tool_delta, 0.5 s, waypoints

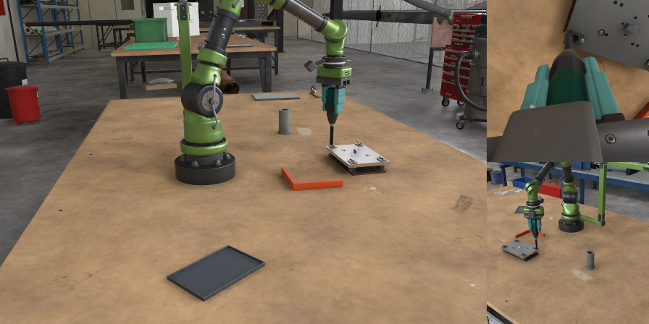R 263 286 1360, 1 100 0, 64 0 -77, 34. Camera 1199, -1 32 95, 100 2 0

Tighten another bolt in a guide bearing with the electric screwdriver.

R500500499500500501466
